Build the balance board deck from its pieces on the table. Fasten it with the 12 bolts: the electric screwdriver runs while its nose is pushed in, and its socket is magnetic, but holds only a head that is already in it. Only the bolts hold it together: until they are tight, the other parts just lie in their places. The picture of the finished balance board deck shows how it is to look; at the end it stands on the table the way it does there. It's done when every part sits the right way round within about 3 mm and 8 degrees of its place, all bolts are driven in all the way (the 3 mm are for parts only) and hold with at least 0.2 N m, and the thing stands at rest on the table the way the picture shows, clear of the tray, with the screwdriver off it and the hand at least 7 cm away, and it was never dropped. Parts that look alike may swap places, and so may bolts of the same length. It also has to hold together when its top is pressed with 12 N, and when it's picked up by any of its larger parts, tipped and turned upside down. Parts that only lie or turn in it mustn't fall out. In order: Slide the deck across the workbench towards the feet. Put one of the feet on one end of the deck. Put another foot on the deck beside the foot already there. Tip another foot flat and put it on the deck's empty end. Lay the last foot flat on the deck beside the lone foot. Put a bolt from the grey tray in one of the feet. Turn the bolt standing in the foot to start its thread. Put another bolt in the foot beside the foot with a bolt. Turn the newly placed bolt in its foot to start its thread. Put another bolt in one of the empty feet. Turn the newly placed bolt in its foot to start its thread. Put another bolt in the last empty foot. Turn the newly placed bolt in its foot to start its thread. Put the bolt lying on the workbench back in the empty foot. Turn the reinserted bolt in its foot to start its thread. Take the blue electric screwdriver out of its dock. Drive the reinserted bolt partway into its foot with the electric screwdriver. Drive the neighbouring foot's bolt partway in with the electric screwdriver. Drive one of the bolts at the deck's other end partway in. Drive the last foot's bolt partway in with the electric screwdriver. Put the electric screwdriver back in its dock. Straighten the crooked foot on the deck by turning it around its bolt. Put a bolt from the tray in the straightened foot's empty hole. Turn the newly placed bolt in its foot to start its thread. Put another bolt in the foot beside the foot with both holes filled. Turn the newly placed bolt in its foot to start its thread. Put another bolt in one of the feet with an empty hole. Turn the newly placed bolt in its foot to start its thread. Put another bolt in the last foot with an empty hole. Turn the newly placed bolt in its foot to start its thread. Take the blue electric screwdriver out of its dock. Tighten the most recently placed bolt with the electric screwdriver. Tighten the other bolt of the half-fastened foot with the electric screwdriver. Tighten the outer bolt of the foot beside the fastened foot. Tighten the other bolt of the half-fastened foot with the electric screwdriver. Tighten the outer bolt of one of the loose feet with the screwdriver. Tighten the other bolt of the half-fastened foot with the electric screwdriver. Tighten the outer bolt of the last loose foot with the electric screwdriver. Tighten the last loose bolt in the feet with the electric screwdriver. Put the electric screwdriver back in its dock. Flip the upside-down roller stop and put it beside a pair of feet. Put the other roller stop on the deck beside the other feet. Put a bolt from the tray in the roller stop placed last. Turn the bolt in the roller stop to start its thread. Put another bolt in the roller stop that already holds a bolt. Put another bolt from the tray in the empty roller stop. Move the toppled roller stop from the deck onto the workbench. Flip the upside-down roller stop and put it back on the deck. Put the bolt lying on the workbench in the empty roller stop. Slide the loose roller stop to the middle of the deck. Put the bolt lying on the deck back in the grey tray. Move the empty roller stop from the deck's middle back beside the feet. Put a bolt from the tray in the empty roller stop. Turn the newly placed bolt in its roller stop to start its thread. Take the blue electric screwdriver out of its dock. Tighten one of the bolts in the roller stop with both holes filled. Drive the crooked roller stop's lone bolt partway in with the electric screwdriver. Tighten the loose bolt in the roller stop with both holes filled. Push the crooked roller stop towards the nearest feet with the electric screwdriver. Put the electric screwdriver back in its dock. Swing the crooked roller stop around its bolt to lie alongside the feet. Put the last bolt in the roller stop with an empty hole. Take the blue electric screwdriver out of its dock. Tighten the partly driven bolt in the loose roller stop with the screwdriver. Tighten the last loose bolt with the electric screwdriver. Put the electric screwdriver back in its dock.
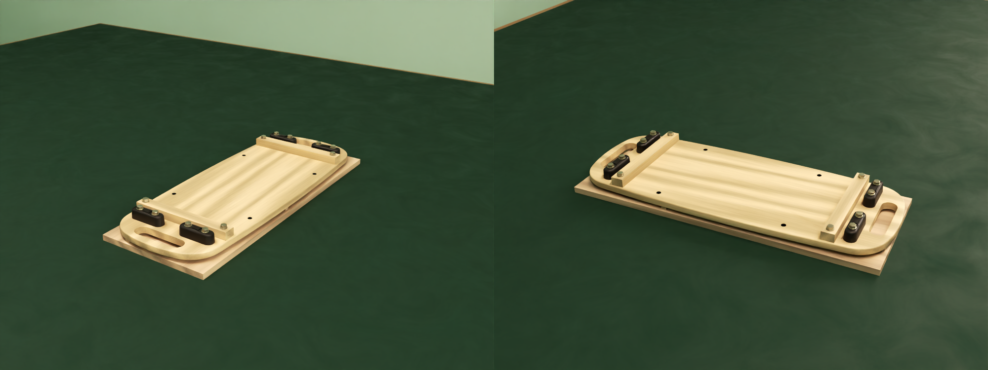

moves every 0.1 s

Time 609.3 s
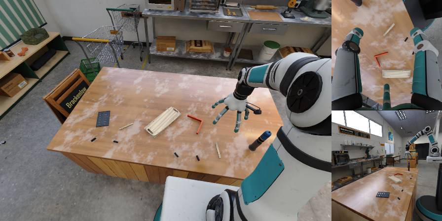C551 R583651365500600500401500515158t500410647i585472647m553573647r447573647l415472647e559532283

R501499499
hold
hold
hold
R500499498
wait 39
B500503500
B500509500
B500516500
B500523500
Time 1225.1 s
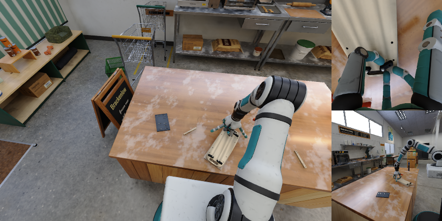C551 R608718381500600500520500598028t500478633i611464631m513518633r487518633l388464630e582574325

R501499500
Rt500502500m499498500r502498500
R500499499t500505500m497496500r503496500
Rt500505500m497496500r503496500
Rt500505500m497496500r503495500
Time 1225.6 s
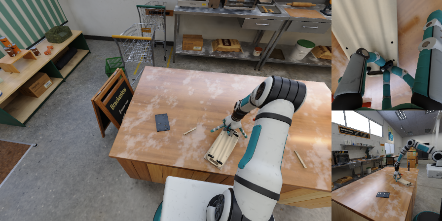C551 R608718381500600500520500598021t500482633i611464631m511515633r489515633l388464630e583574325

Rt500505500m497496500r503495500
Rt500505500m497496500r504496500
Rt500505500m497496500r504496500
Rt500501499m499499499r501499499
Rt500501498i499500501m499499498r501498498l501500501
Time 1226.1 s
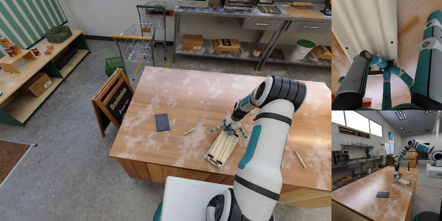C551 R608718381500600500520500598010t500487633i611464631m508511634r493511634l388464630e583574325

Ri498501502r500498497l503501502
Rt500503499i497501503m498497499r501497498l503501503
Rt500503499l503501502
Ri498501502m499497499l504501503
Rr501497498
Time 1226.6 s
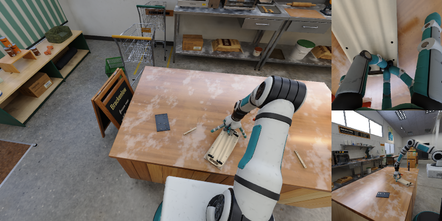C551 R608718381500600500520500598010t500487633i608465633m507511633r492511633l393465634e583574325

Ri499500501l504501503
hold
R500499499500502500500l503501502
R500499500500508500500r501496498
R501500500500513500500
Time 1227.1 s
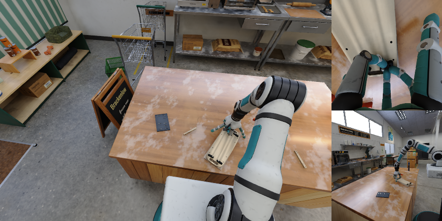C551 R608718381500600500525500597010t500487633i607465634m507511633r493511633l398467637e582574325

R501500500501516500500
R501500500501517500500
R501500501500517500500
R501500502500516500500
R501500502500516500500r499496498
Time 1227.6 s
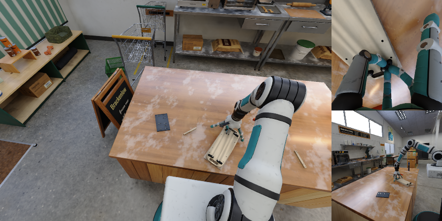C551 R609718382500600500552500585009t500486634i607465634m508509632r494511633l398467638e583574326

R501500501500516500500r499496499
R501499499500510500500r499498499
hold
Rt500504497
hold
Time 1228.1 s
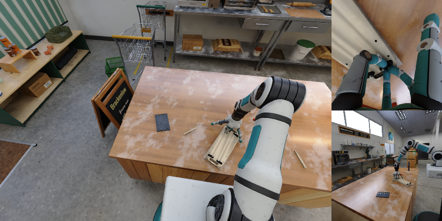C551 R609718382500600500565500576008t500487633i607465634m507510632r493510633l398467638e583575325

Rm501498499
Rt500503498
Rt500501500m500499500r500499500
Rt500499500m500501500r500501500
hold
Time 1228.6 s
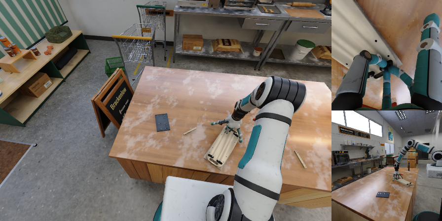C551 R609718382500600500565500576009t500487634i607465634m507510632r493510633l398467638e583575325

Rt500498500m501501500r499501500
Rt500498500i501500499m502502500r498502500l498499499
Rt500495499i503499497m504505500r496504500l494498496
Rt500493499i504499496m505507500r495507500l492497494
Ri504499497l493498494
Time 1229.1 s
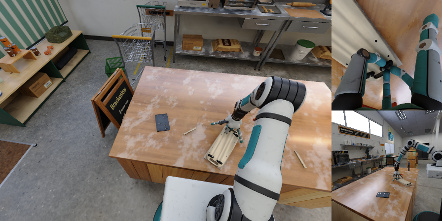C551 R609718382500600500564500576019t500482633i607465634m510514632r490514633l392465634e583575325

hold
Ri504499497l497499497
Ri504499496m501501500l496499496
Rl496499496
R500494499
